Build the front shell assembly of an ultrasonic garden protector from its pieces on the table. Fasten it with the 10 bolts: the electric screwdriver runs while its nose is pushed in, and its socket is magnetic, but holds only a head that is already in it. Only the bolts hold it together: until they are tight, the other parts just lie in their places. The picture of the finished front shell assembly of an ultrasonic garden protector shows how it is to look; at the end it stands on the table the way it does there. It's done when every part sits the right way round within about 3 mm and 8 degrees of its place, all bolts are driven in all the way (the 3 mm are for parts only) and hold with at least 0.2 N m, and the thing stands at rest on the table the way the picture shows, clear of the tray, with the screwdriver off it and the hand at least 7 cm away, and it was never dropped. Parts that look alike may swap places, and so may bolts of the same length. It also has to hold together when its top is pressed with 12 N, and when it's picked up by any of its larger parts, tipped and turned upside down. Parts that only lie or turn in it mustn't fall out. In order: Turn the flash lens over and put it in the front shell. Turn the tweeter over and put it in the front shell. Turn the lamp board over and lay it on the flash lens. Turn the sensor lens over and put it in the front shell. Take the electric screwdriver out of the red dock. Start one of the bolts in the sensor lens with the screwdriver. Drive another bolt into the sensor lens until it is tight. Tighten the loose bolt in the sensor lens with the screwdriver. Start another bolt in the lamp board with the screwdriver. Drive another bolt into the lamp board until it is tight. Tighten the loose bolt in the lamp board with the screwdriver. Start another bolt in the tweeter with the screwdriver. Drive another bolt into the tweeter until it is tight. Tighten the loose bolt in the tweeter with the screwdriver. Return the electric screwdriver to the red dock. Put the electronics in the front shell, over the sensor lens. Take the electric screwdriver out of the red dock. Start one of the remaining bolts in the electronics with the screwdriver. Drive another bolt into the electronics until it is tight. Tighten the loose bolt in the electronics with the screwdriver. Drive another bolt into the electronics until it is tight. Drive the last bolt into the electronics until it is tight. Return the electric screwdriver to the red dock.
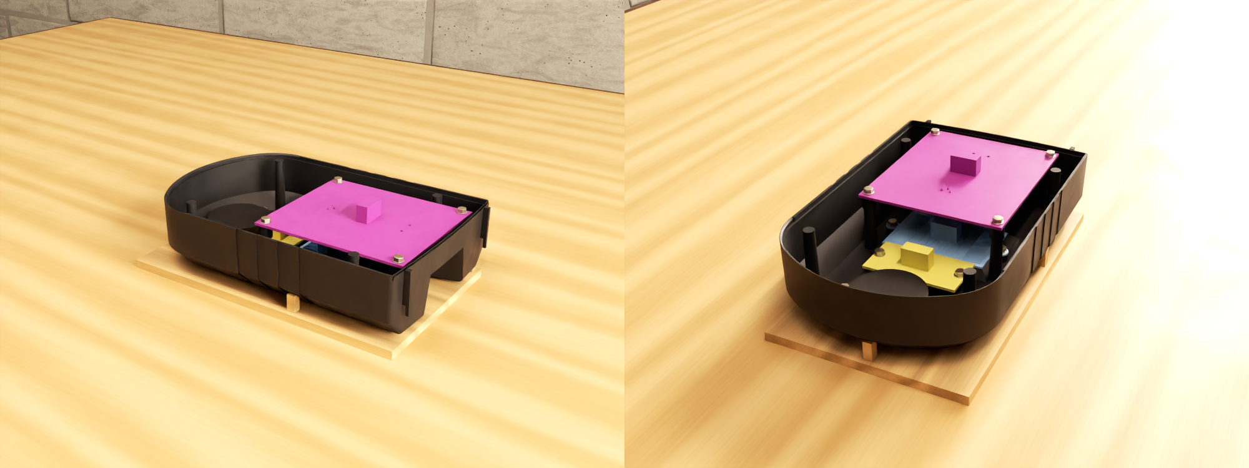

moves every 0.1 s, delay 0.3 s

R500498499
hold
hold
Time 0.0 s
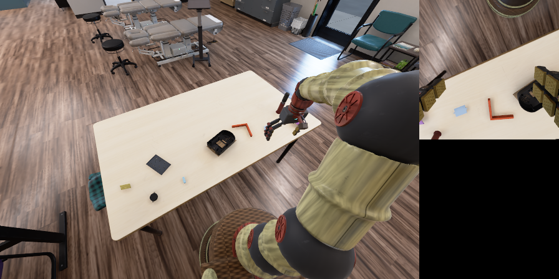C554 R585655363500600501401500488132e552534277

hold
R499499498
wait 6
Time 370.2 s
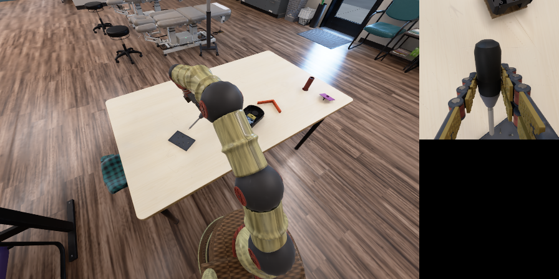C554 R493661414545589504539484409036e505566321

R554481506505508480500
R555484506506508480500
R555487507506508480500
R555489507507507479500
R554491506508506479500
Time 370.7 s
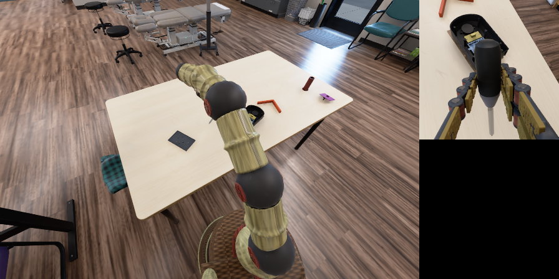C554 R519650417571570501518482403036e508568325

R554492505508505479500
R551494505507505481500
R547495505507504483500
R537495504506503486500
R526497501504501490500
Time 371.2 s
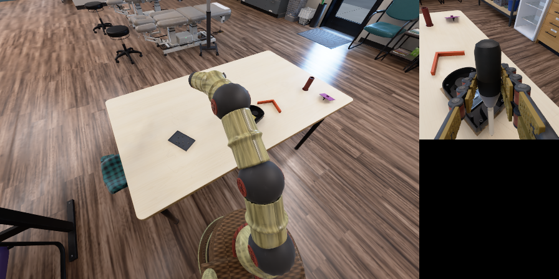C554 R546645421591542498502491400036e513574331

R514497500502501494500
hold
hold
hold
hold
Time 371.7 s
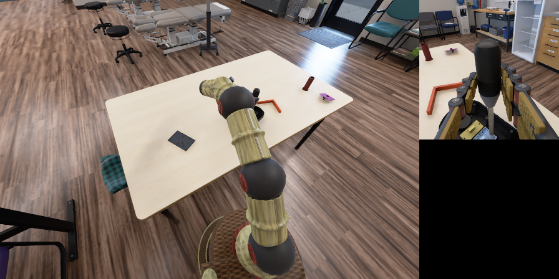C554 R562644423597522496496500400036e517579335

hold
hold
hold
hold
hold
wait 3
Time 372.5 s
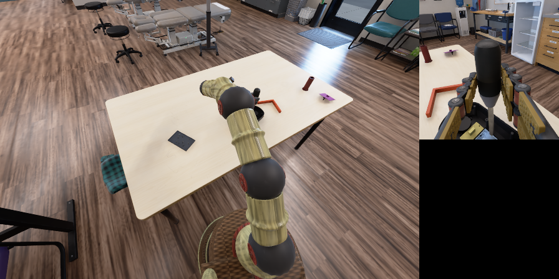C554 R562644423597522496496500400036e518580336

hold
hold
hold
hold
hold
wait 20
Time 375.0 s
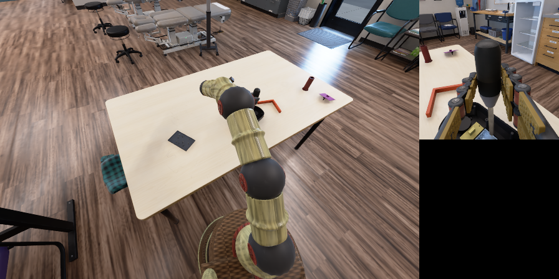C554 R562644423597522496496500400036e518580336

hold
hold
hold
hold
hold
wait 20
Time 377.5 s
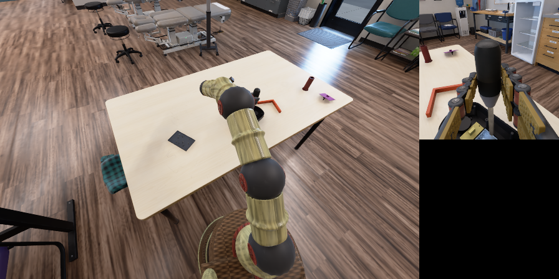C554 R562644423597522496496500400036e518580336

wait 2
R502498499
R505498498
R509499498
R514501497501500499500
R518503497
R517505497
R514507498
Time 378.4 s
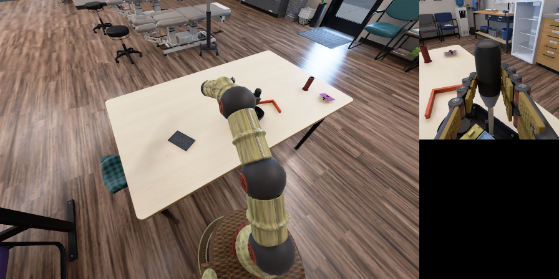C554 R564644423597522496496500400036e518579335

R509512498
R504516499
R501516499
R500513499
R501508499
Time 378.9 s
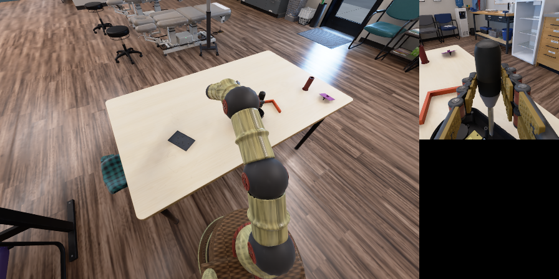C554 R570649422598521496496501400036e521580336

R501504499
hold
R501499499
hold
hold
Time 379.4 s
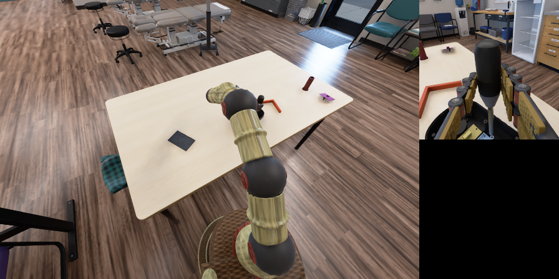C554 R570655422598521496496501400036e521584338

hold
hold
hold
hold
hold
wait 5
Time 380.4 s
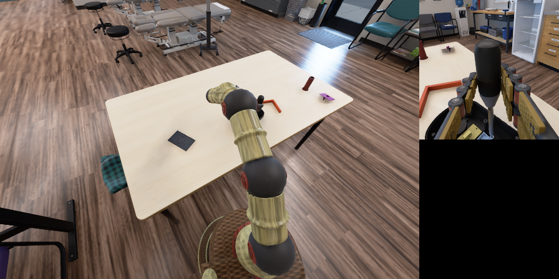C554 R570655422598521496496501400036e521584338

hold
hold
hold
hold
hold
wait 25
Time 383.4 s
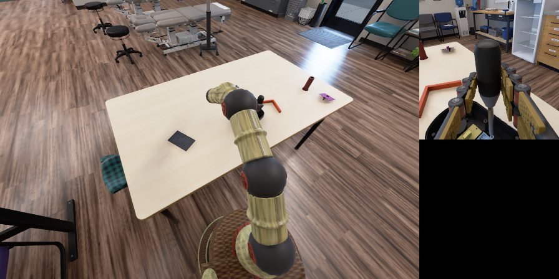C554 R570655422598521496496501400036e521584338

hold
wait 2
R500498499
R500499499
hold
R501500498
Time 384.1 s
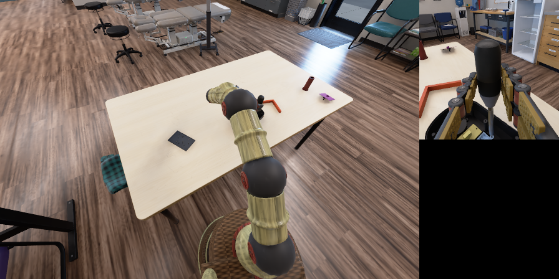C554 R570655422598521496496501400036e521584338

hold
R501499499
R501499499
hold
R501500499
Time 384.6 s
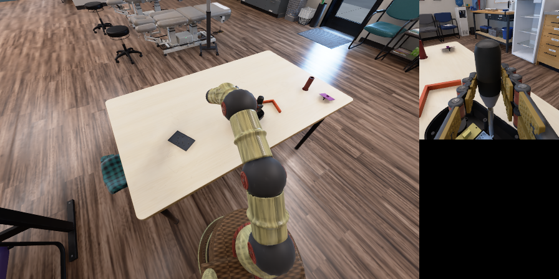C554 R570656422598521496496501400036e521584338

hold
R501500499
R501498499
hold
hold
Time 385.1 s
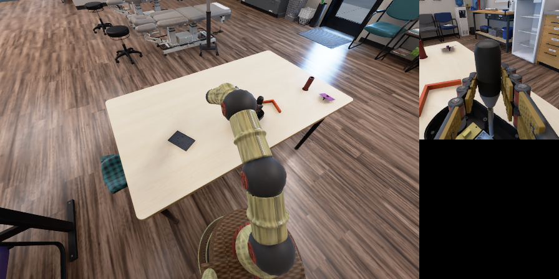C554 R570657422598521496496501400036e521585339

hold
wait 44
R501498498
R502498498
hold
R503498498
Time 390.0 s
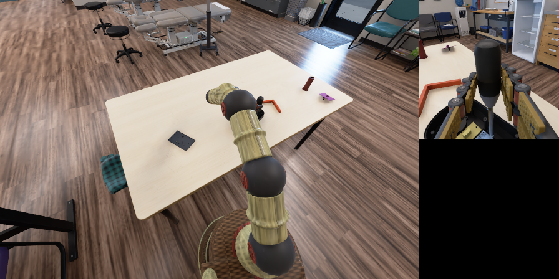C554 R570657422598521496496501400036e521585339

hold
R501498499
hold
R499498500
hold
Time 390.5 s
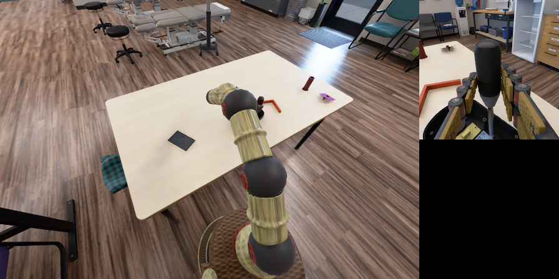C554 R571657422598521496496501400036e521584338

R500498499
hold
hold
hold
hold
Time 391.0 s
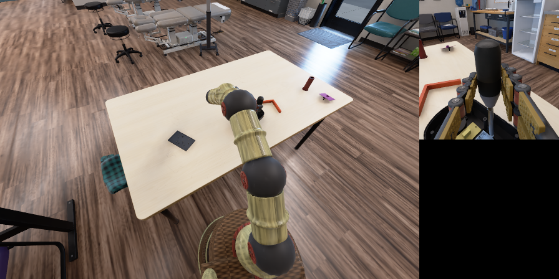C554 R570657422598521496496501400036e521585339

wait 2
R502498499
R502498500
R502499500
R501500499
hold
R501499499
R501499499
hold
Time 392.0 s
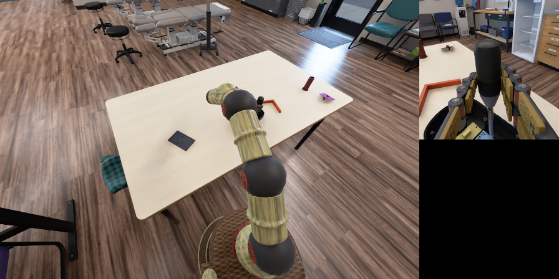C554 R570657422598521496496501400036e521585339

R501499499
R501498499
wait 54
R500499499
R500500500
R500500501
hold
hold
hold
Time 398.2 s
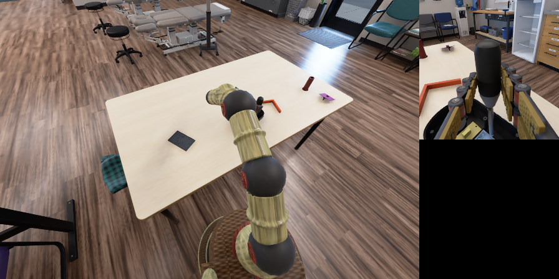C554 R570658422598521496496501400036e521586339

R502500498
R502501498
R502502498
hold
R501502499
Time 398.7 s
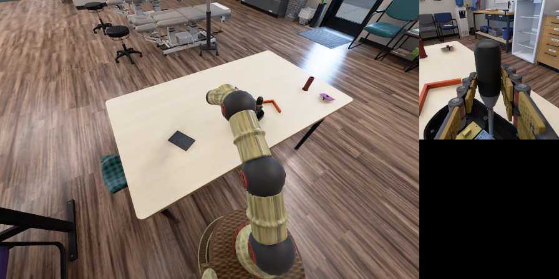C554 R570658423598521496496501400036e521586340

hold
hold
hold
hold
hold
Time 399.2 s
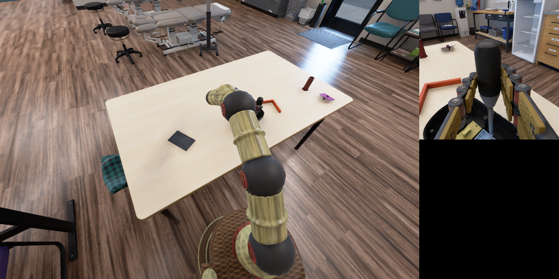C554 R570658423598521496496501400036e521586340

hold
hold
hold
hold
hold
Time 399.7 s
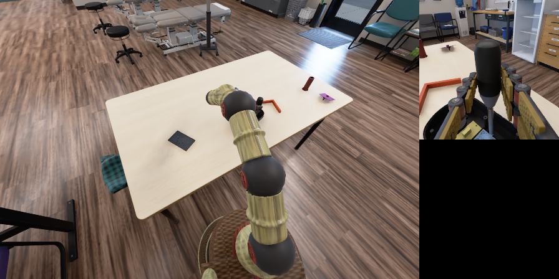C554 R570658423598521496496501400036e521586340

hold
hold
hold
hold
hold
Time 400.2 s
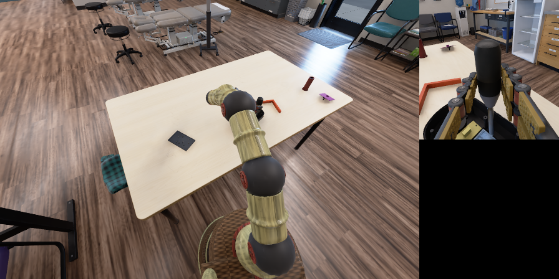C554 R570658423598521496496501400036e521586340

hold
hold
hold
hold
hold
hold
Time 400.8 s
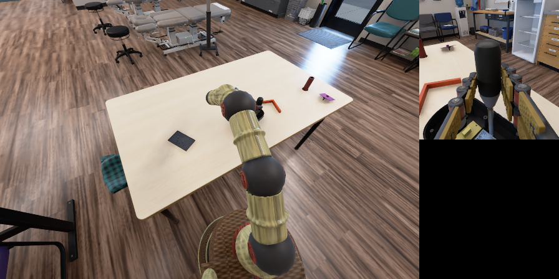C554 R570658423598521496496501400036e521586340

hold
hold
hold
hold
hold
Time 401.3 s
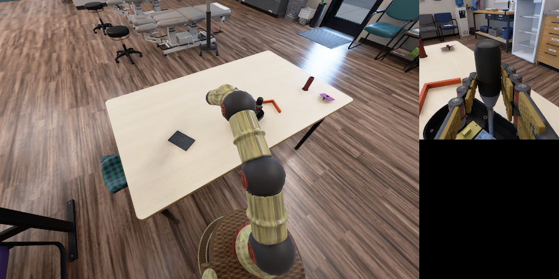C554 R570658423598521496496501400036e521586340

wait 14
R501499499
R502497499
R505497498500500503500
R509498498501500507500
R515498498501500511500
R519499498501500514500
R524500498500500517500
R525502498500500518500
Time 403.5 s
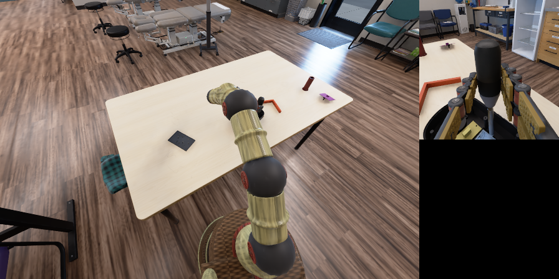C554 R572658422597525496496501400036e522584338

R526503497501500518500
R525504497501500517500
R522504498501499514500
R518503499500499512500
R511502499500500509500
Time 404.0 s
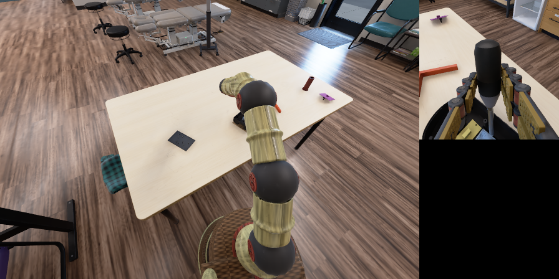C554 R582660422585553496495500400036e532572333

R508500499501500506500
R506494498501500503500
R507486498
R510477498
R512472499
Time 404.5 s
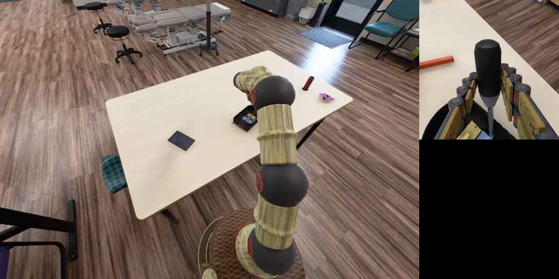C554 R590663421573569497496500400036e540567329

R511472499500500500500
R508478499
R500487498
R491493497500500500500
R478494496500499501500
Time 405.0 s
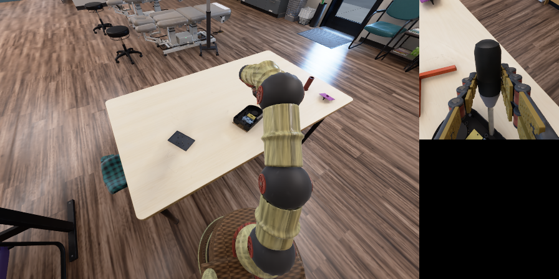C554 R595654421572570497496501400036e542563326

R468493494500499502500
R457492491499498503500
R450493489499498503500
R446492489500498503500
R445493489500498504500
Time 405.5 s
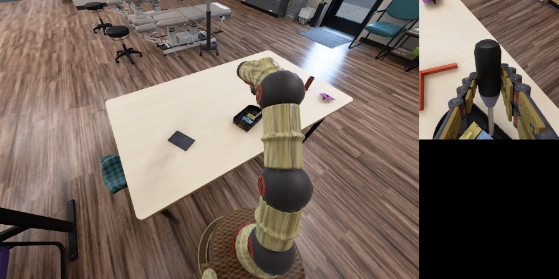C554 R588650420571571498497501400036e540561324

R445495490499498504500
R445496490499498504500
R445499490499498504500
R445499490500498504500
R446501489500498504500
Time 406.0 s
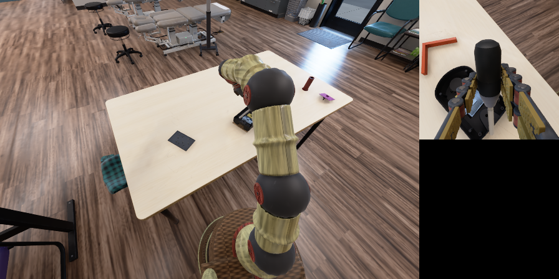C554 R562647416567575500501500400036e530556319

R448503490500498503500
R449506490500498503500
R450507491500498504500
R450509491499498504500
R451510491499498504500
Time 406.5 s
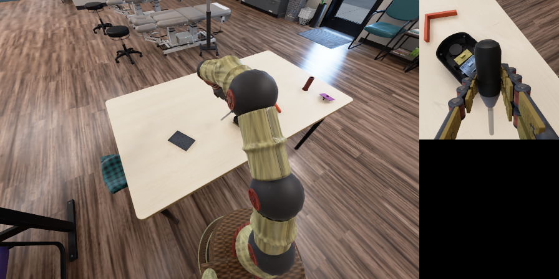C554 R534648411562578503505500400036e520556315

R451512491500498503500
R452513491501497503500
R452515490500497503500
R452515490500498504500
R454515491500498504500
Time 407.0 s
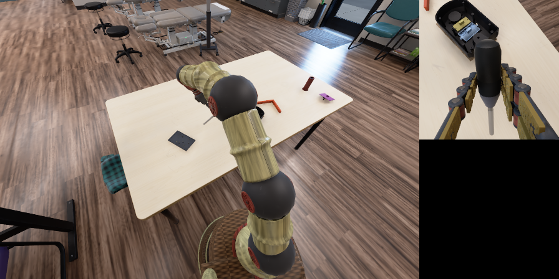C554 R509654407558581504508499400036e510559315

R457516492500498503500
R465514493500498503500
R474513494
R486508496
R495505498500499501500
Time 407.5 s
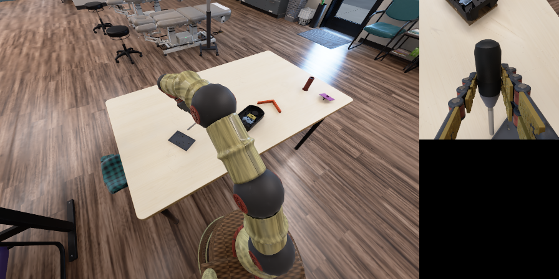C554 R485663403554584507512500401036e499564315

hold
R501498499
hold
hold
hold
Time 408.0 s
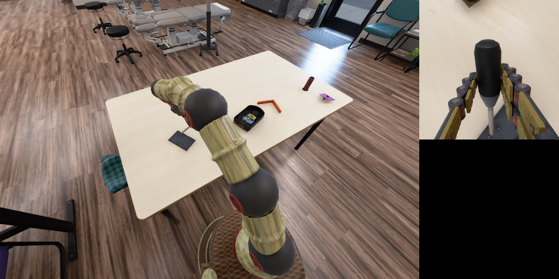C554 R478668402552585508514500401036e495567316

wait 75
R501498499
R501498498500502500500
R501499497500503500500
R501500496500505500500
R501501495500506500500
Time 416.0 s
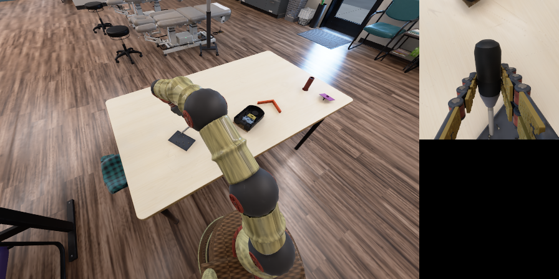C554 R477668402552585508514500401036e495567316

R501502494501507500500
R501501495501506500500
R501501496500505500500
R500501497
R500502498500502501500
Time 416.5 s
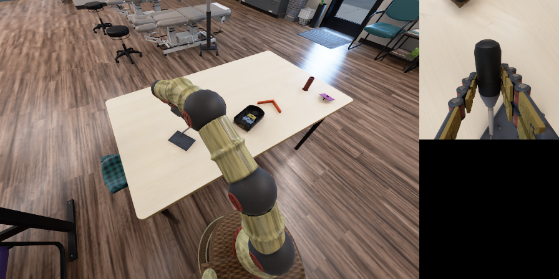C554 R477670400553585503504501400036e495569317

R500502498
R500501499
R500501499
R501501499
R501501499
